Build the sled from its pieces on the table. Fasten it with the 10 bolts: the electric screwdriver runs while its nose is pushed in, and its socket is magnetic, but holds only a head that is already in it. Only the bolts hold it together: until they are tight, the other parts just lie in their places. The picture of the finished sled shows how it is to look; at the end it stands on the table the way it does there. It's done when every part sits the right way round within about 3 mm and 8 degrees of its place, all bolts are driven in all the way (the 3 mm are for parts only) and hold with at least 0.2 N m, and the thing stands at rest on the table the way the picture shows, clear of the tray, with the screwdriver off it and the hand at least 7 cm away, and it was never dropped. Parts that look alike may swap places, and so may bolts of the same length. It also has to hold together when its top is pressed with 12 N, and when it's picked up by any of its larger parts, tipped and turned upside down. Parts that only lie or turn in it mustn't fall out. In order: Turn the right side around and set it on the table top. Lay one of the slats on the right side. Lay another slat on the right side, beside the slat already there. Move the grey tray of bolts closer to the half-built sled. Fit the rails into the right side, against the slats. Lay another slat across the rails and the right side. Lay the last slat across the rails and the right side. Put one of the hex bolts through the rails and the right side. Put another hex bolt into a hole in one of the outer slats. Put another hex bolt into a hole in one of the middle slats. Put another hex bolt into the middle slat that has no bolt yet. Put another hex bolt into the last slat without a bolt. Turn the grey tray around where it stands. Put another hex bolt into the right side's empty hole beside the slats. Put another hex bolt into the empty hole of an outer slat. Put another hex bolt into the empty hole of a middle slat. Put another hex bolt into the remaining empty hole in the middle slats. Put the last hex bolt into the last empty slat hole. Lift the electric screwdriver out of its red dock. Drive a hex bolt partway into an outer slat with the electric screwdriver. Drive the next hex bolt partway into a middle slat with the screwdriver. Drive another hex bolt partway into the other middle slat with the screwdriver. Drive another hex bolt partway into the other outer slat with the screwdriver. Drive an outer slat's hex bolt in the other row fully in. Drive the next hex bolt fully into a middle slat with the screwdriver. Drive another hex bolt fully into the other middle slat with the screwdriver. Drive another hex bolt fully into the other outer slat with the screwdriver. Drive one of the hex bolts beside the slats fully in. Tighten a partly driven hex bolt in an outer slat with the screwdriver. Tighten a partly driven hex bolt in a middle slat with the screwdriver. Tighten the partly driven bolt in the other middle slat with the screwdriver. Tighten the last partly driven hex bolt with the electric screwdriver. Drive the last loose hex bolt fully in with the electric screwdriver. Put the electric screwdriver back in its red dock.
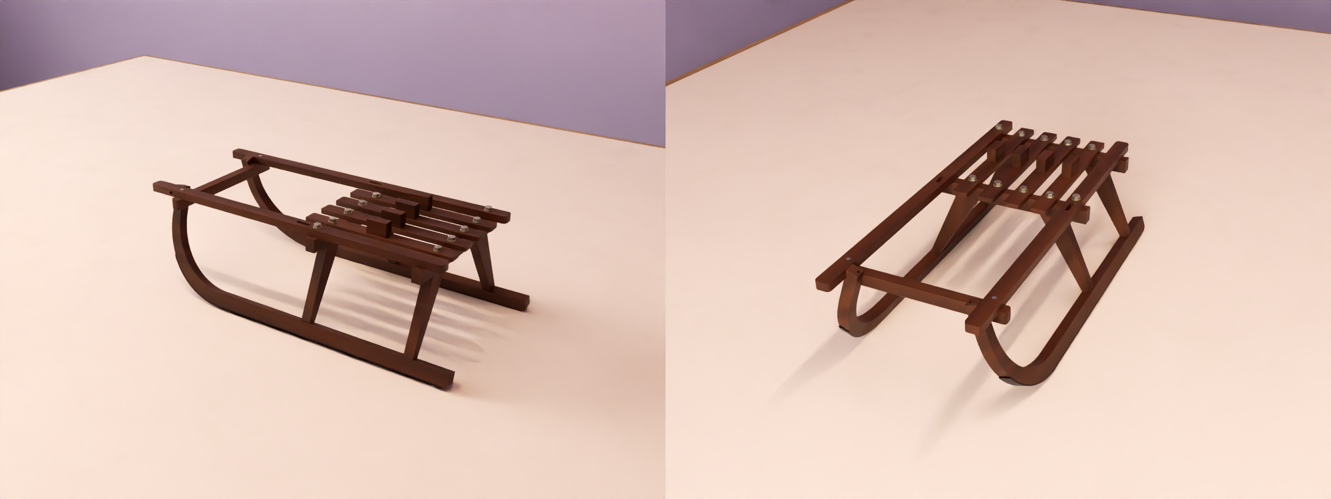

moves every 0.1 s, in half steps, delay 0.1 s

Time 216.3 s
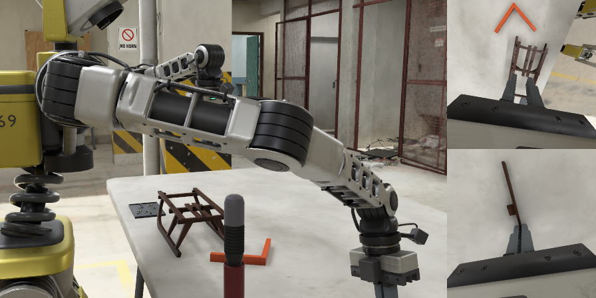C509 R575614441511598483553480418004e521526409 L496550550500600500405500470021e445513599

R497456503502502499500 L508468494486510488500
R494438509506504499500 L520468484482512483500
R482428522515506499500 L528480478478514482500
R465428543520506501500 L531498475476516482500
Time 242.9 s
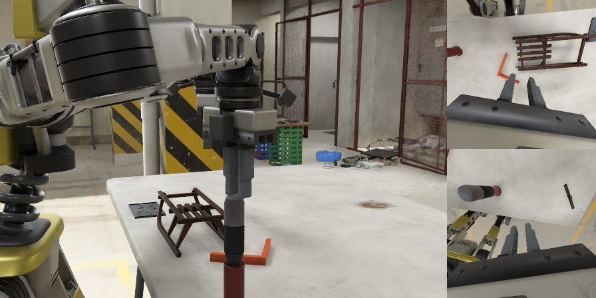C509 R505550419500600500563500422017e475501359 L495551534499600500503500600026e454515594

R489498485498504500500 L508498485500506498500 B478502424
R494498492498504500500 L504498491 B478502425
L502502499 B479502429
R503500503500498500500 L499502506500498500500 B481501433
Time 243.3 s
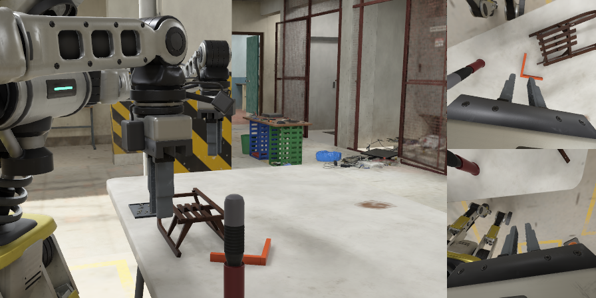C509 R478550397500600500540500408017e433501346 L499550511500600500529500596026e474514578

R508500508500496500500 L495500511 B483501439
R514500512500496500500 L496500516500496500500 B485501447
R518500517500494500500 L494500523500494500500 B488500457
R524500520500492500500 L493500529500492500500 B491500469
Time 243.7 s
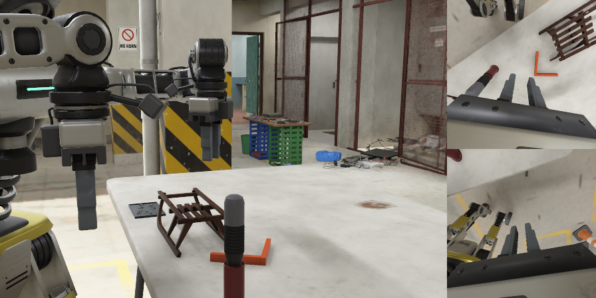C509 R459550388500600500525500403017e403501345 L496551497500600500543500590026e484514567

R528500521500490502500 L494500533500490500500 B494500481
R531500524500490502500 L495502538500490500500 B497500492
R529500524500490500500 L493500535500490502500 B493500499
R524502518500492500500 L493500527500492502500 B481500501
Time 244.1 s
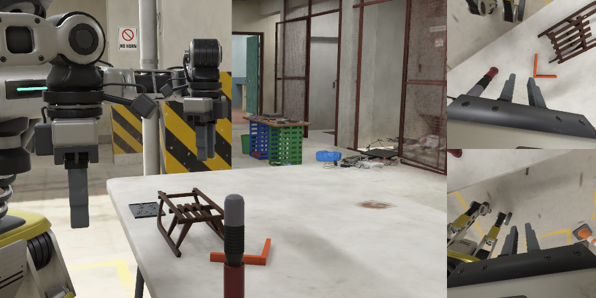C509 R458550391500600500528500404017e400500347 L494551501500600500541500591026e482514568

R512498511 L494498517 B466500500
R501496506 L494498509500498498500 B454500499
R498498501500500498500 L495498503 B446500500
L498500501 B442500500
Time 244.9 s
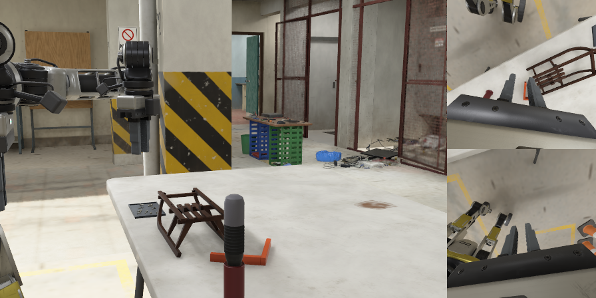C509 R422550409500600500530500405017e368499363 L454550520500600500538500593026e443513587

B468500500
B481500500
B493500501
R508502502500498500500 L503502503 B500500508
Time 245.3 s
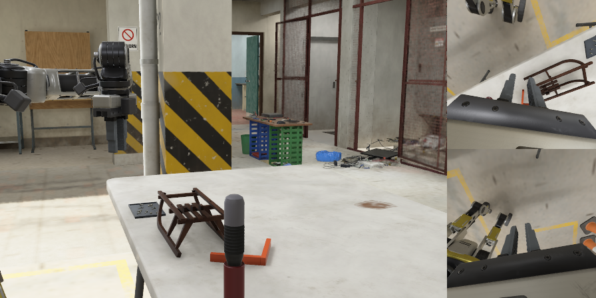C509 R410550413500600500530500405017e354499369 L442550525500600500538500593026e429513593

R514502510500496500500 L499500512500496500500 B502500520
R520500519500492500500 L491500527500492500500 B501500532
R524498527500490500500 L487500534500490500500 B499500543
R524498527500490500500 L487500534498490500500 B499500553
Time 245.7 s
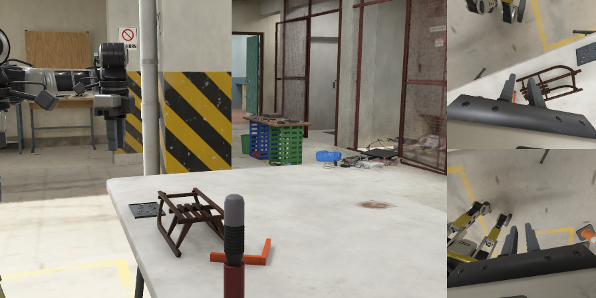C509 R420551421500600500541500409017e364499371 L439551535500600500527500596026e421513600

R522500526500490500500 L486500532498490500500 B499500561
R518500525500492500500 L485500527500492502500 B500500568
R513500522500494500500 L486500521501494502500 B500500572
R510500517500496500500 L488500516502494500500 B500500575
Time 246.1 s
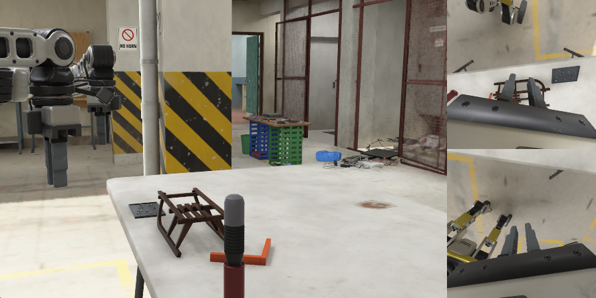C509 R436550444500600500564500423017e393498382 L425551559500600499501501600026e391512617

R505500512500496500500 L491500510 B500500575
L495500505 B500500573
R500500498 L500500498 B500500569
R498502491500502498500 L505500495500502500500 B500500564
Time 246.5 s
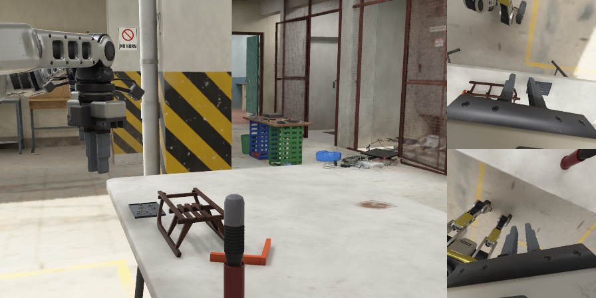C509 R446550472500600500582500443017e424498403 L404551580500600500474500597026e352512626

R498500485500504498500 L512500493500504500500 B500500556
R497500481500506500500 L517500488500506500500 B500500546
R496500474500508500500 L522500485500506500500 B500500536
R496500468500508500500e482496471 L527500482500508500500 B500500525
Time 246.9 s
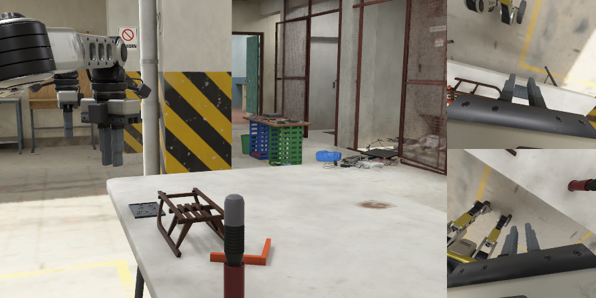C509 R448550483500600500588500452017e434498412 L395551586500600500464500593026e339512627

R495500464500510500500 L530500481500510500500 B500500513
R495500462500510500500 L531498481500510500500
R496500466500508500500 L527498482500508500500
R498500477500506500500 L518500486500506500500
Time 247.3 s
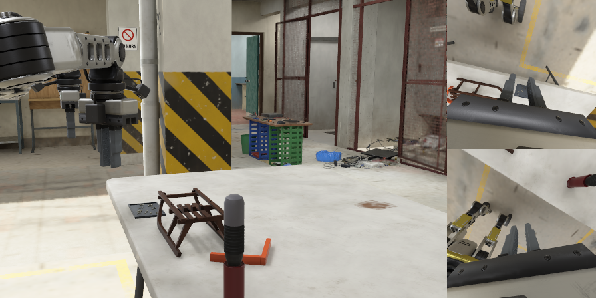C509 R448550479501600500586500449017e434498409 L399550584500600500468500595026e342514626

R497500487 L510502492500504500500
hold
R500500500 L500500500
hold
hold
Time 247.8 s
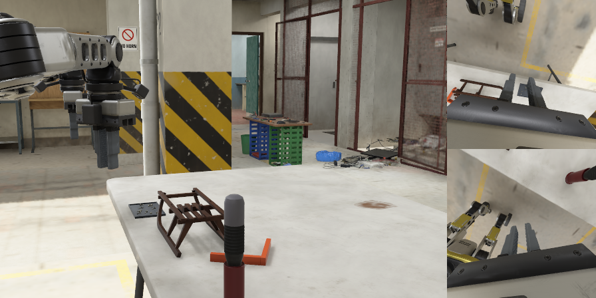C509 R447550477501600500585499447017e432499406 L401551582500600500470500595026e346514626

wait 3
B505500500
B515500500
B527500500
B539500500
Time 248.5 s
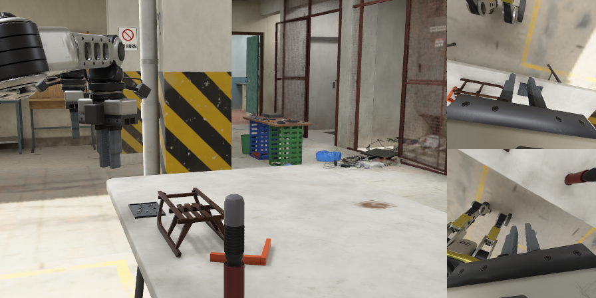C509 R449550477501600500585499447017e435499407 L403550583500600500470500595026e349514627

B549500500
B556500501
B560500501
B563500500
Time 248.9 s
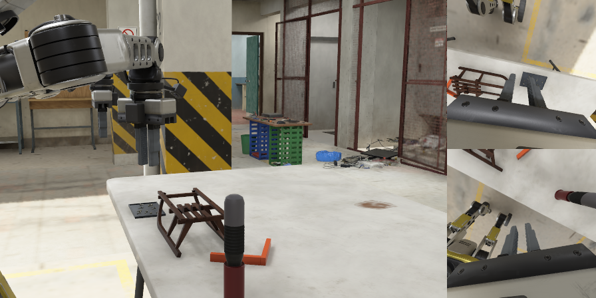C509 R469550484501600500585499447017e454499413 L422550589500600500470500595026e368514633

B562500500
B559500501
B554500501
B546500500
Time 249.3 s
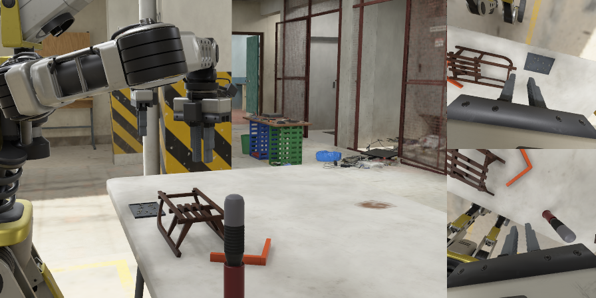C509 R496551492500600500585500447017e480499422 L449551598500600500470500595026e394514641

B536500500
B525500500
B513500500
hold
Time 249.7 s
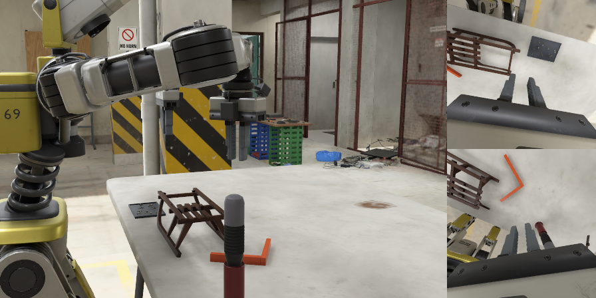C509 R512551498500600500585500447017e497499427 L465551603499600500470500595026e410514646

hold
hold
hold
hold
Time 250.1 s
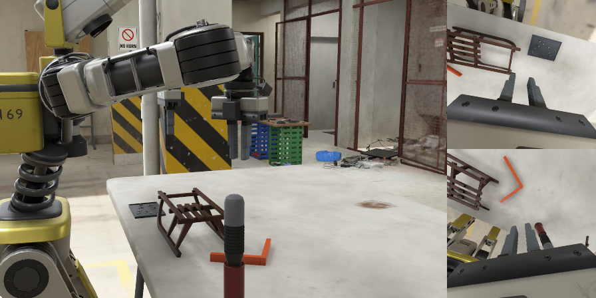C509 R512550498501600500585499447017e497499427 L465550603500600500470500595026e411514646

hold
hold
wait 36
R501488496500498500500
R502472490500494500500
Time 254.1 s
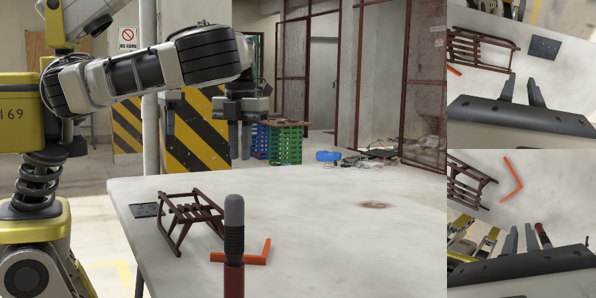C509 R512550498500600500585500448017e497499427 L465551603500600500470500595026e411514647

R507468465498486501500
R515476432495480503500
R518498410495476503500
R518518401495472503500
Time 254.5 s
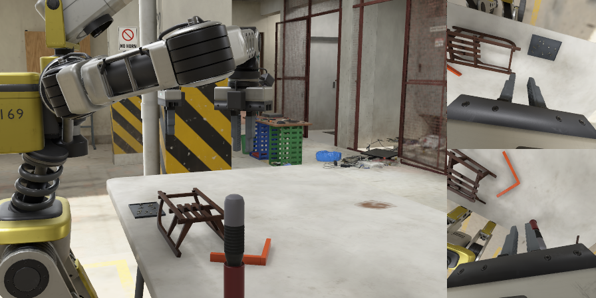C509 R514545490500600498590500456017e493499422 L465551603500600500470500595026e411514647

R520530402493468502500
R520534404494466501500
R520536404494466501500
R520538404492464500500
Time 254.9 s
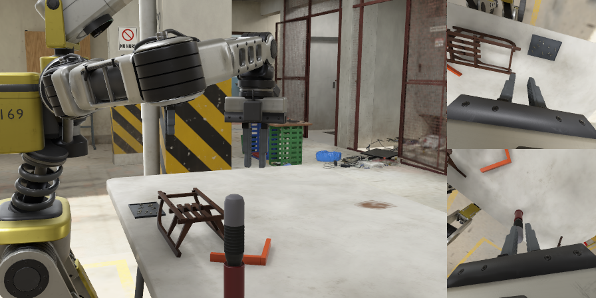C509 R519550468499600494598500478017e483505409 L465551603500600500470500595026e411514647

R519538406492464500500
R519538408494464501500
R520536410494464501500
R520534410492464498507
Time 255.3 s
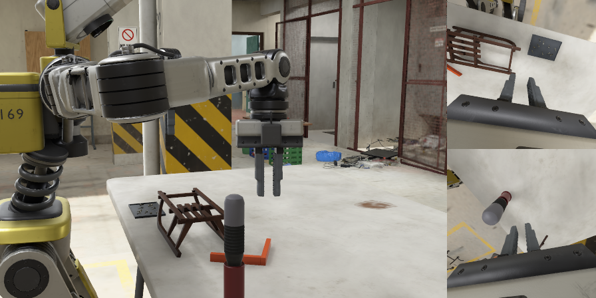C509 R523559447501599489600500505017e472510402 L465551603500600500470500595026e411514647

R520536410492464498500
R518536410492462498500
R518536412492462498500
R518534412493464496505
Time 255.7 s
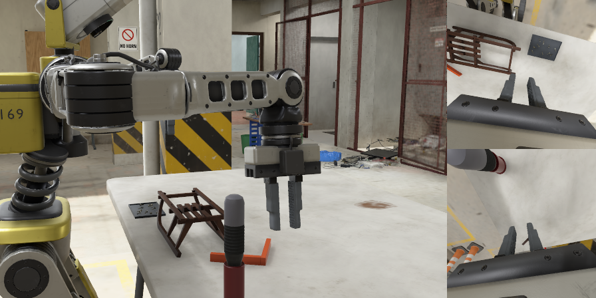C509 R527567427505599485595500532024e463512397 L465551603500600500470500595026e411514647

R518536410493464496500
R519536406493464496500e471510491
R519538406495464497500
R519538406495466495500
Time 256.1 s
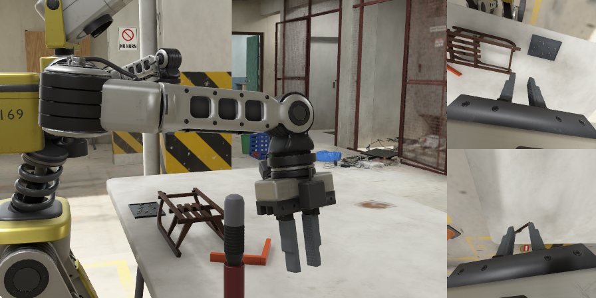C509 R531575407512598482582500557029e456514395 L465551603500600500470500595026e411515647

R521542408495468495500
R522550413495468495500
R525560426495470495500
R523568440497474495500
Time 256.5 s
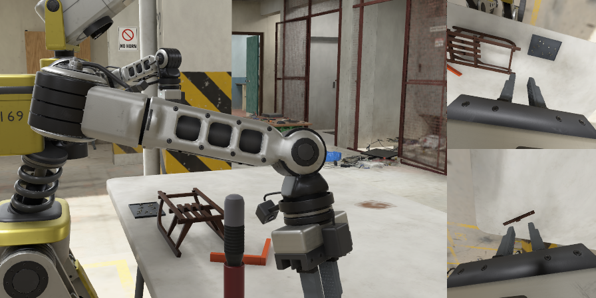C509 R536585386519597483565500576029e455514395 L465550603500600500470500595026e411515647

R521566458499478496500
R516560475499484498500e540502514
R513548491499490498500
R509534496
